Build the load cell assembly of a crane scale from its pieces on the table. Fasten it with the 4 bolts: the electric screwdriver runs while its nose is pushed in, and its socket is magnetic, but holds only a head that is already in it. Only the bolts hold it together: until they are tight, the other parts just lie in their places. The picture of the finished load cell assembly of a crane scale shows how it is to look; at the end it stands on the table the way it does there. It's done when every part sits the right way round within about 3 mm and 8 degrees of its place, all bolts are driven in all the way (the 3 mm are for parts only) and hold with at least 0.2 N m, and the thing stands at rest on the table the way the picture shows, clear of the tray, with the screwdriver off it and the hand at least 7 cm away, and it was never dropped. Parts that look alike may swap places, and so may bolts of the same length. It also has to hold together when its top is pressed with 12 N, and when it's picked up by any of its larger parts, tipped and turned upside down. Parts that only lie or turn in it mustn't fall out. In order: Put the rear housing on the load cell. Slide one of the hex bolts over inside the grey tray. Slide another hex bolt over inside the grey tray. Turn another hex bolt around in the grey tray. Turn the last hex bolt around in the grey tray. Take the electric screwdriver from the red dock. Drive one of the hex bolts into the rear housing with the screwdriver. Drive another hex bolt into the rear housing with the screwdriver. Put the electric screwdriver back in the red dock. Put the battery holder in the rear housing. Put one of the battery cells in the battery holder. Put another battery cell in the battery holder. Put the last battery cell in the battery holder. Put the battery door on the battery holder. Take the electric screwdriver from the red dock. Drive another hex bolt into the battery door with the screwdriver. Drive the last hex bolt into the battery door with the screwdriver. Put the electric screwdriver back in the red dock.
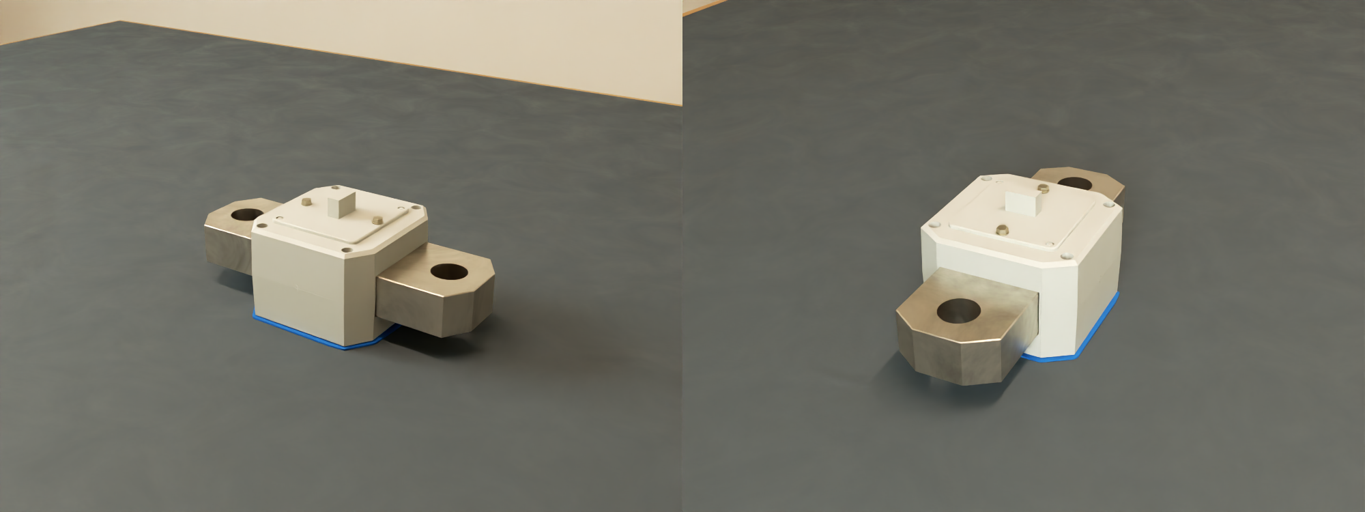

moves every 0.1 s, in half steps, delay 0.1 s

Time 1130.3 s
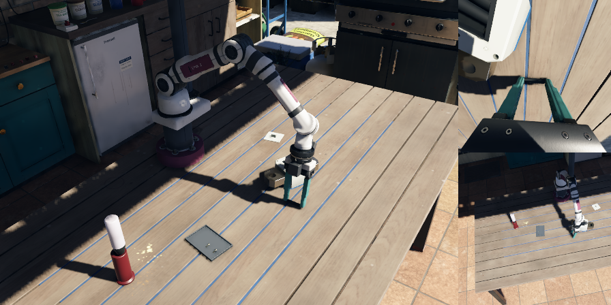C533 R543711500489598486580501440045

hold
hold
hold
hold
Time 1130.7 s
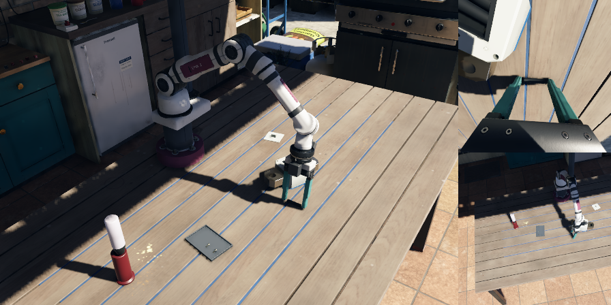C533 R543711500489598486580501440056

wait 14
R500496500
R500486500503500499500
R500478500508500494500
R499482502525500483500
R499490502539500473500
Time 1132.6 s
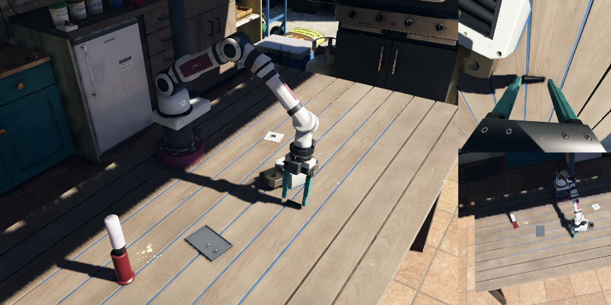C533 R543708501493599491580501440056

R502492501545502466500
R502494501546502463504
R502498501546500463500
R502500501548500463500
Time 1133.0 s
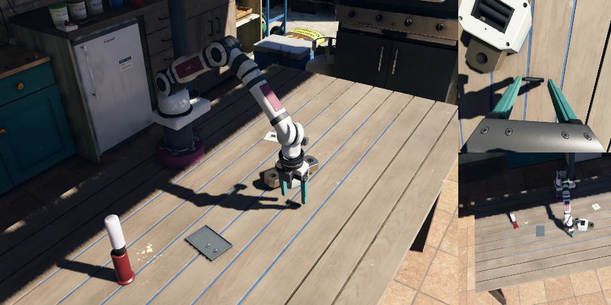C533 R543707501517596524580501440060

R503500499549500461500
R503500499549500461500
R500502500546502463500
R498506499543502466500
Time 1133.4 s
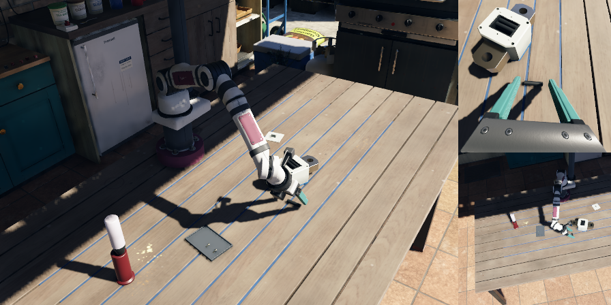C533 R544707501541573555580501440060

R496506499537500472500
R496506499530500478500
R497506501520500485500
R499506502511500491500
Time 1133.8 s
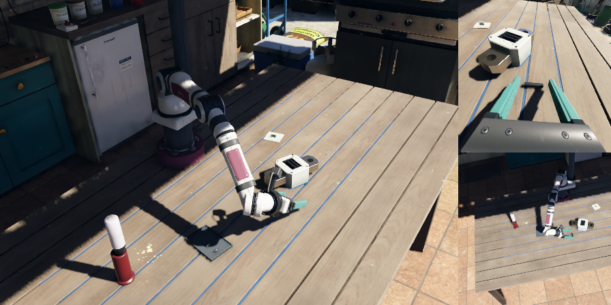C533 R543708500552548570580500440060

R500504500506502496500
R500500500
hold
hold
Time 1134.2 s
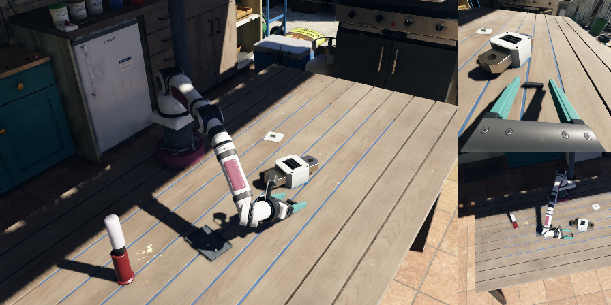C533 R543708500554544571580500439060

hold
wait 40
R500504500500498500497
R500510500
R500512500500498500505
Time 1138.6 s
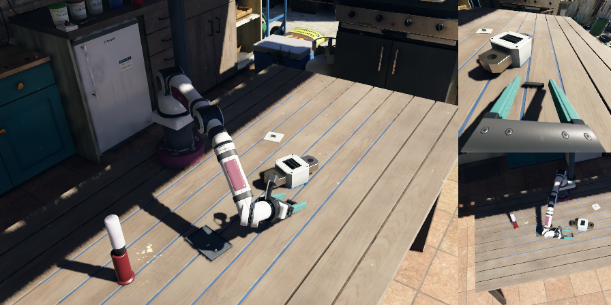C533 R543709501553544572580500440057

R502512501
R502510501
hold
hold
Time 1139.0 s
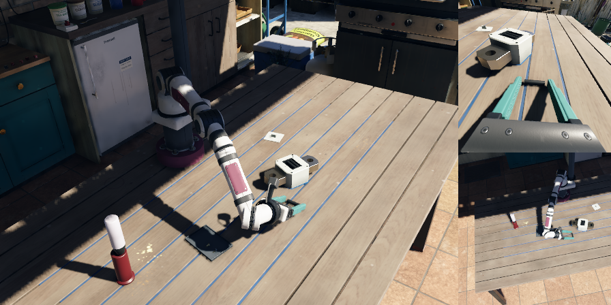C533 R543711501553544572581500441055

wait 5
R500500500500500500493
hold
hold
R500500500500500500493
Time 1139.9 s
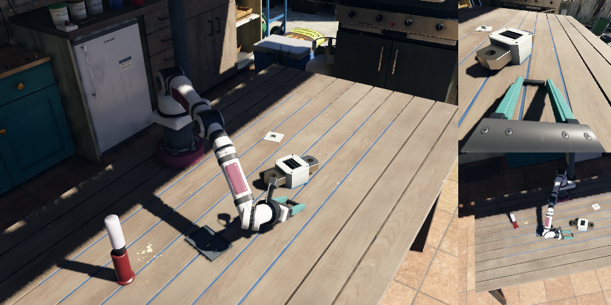C533 R543711501553544572581500441048

hold
R500500500500500500493
hold
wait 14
R501492503
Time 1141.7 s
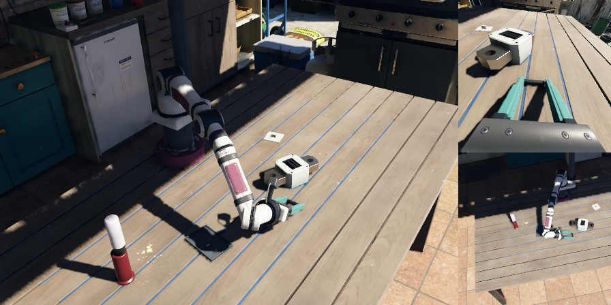C533 R543711501553544572581500441045

R503476505499500502500
R503454511491504508500
R501432523482508515500
R503420537475512525500
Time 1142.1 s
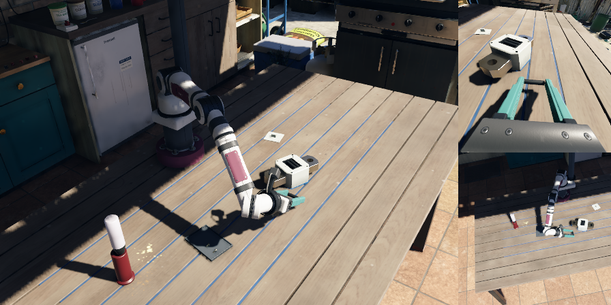C533 R544702503554552566578500437045

R506416544470514532500
R505422548465518535500
R502436551462520538500
R499456554459520541500
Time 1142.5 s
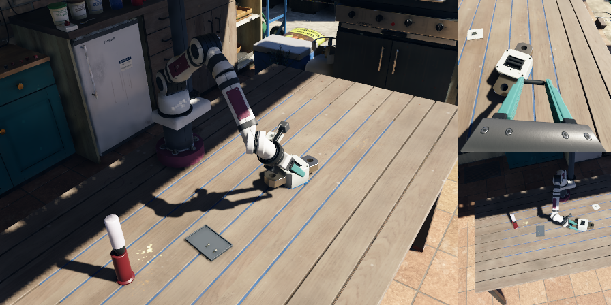C533 R545685513545579542568501426045

R499476554456522542500
R498498556456522542500
R498518558457522541500
R498534552461520534500
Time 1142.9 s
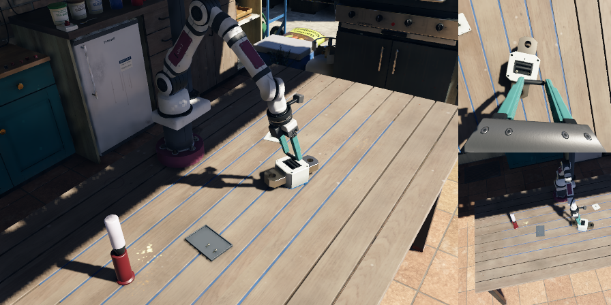C533 R544685526520598506556494417044

R498542539470518528500
R498540525481512519500
R499530510491506508500
R499518504
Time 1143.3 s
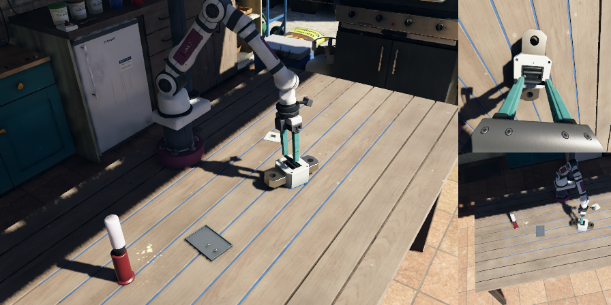C533 R544693532506599489550487414044

hold
hold
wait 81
R500502500
R499506502
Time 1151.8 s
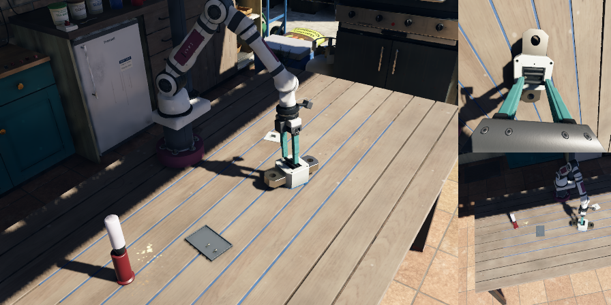C533 R544694532506599489549487414044

R499510502
R500510500
R500510500
R498508499
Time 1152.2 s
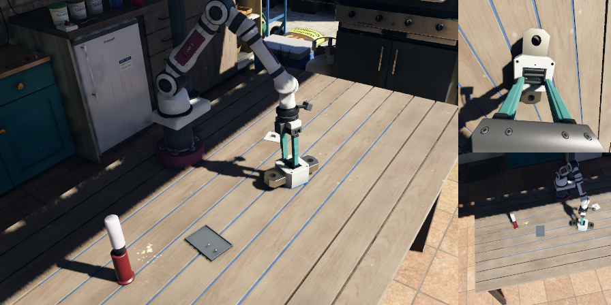C533 R543696532506599489549487414044

R499504502
R499502504
R499502504502500501500
R499502502507500504500
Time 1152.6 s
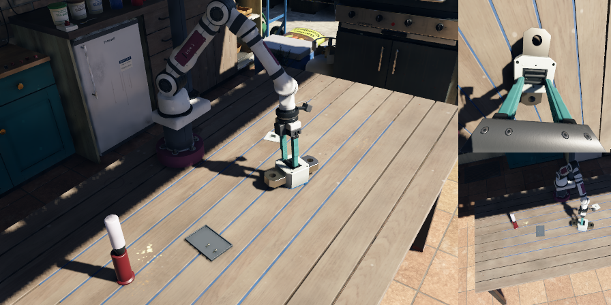C533 R543697533506599489549487414044

R500502500511500506500
R500502500511500506500
R502502501509500505500
R502502501509500505500
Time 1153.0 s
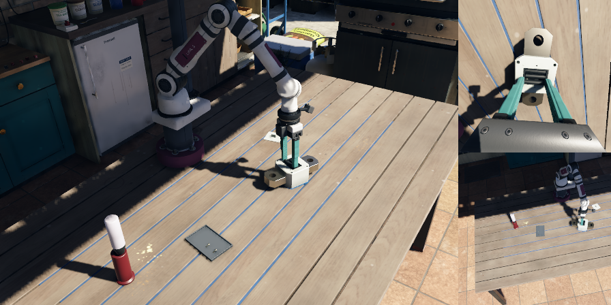C533 R543697533502600496550496413044

R500504500506500502500
R500504500502500501500
hold
hold
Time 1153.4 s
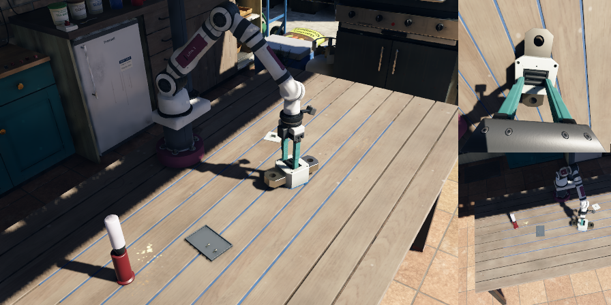C533 R543698533500600500550500413044

hold
R498502499
hold
R498504499
hold
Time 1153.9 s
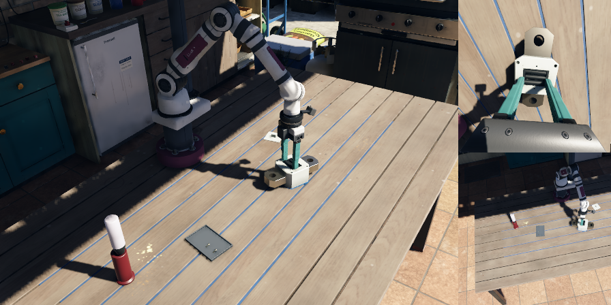C533 R543698533500600500550500413044

R500502500
hold
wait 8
R497502501
hold
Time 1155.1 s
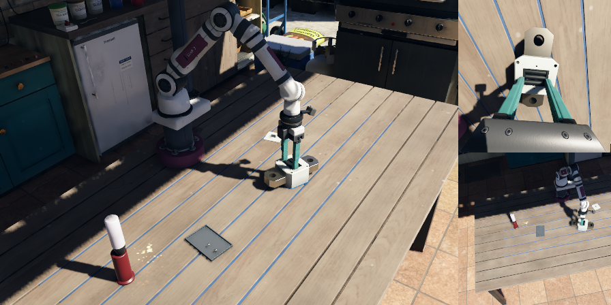C533 R543698532500600500550500413044

hold
hold
hold
hold
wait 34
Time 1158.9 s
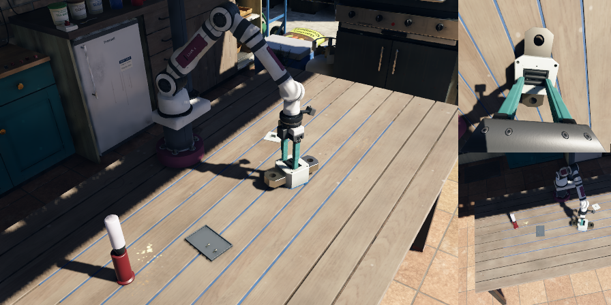C533 R543698532501600500550499413044

hold
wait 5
R500502500502500501514
R500502500502500501508
hold
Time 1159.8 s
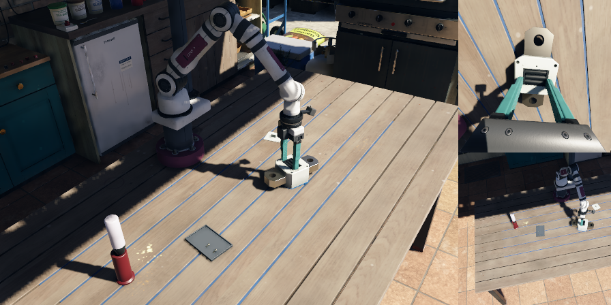C533 R543698532500600500550500413058

hold
hold
hold
hold
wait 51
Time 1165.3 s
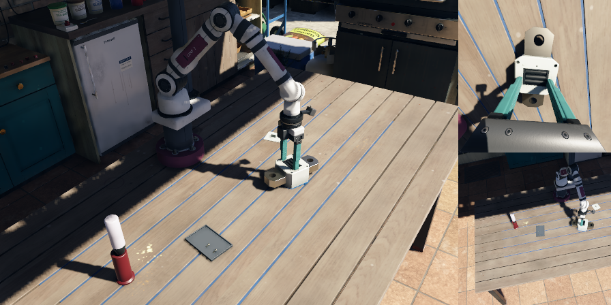C533 R543698532500600500550500413052

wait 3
R502502501500500500460
R511498506500500500460
R524492510500500500460
R520494509500500500460
R508498503500500500466
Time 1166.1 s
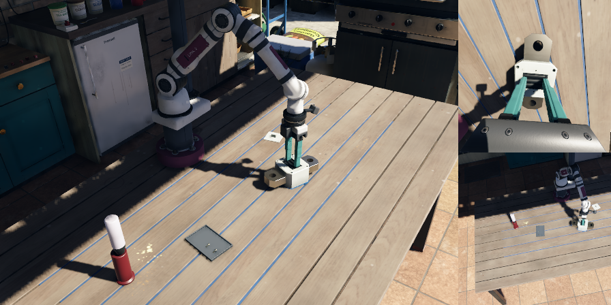C533 R546697534500600500550500413020

R502500501
R502502501
R500504500
R498506499
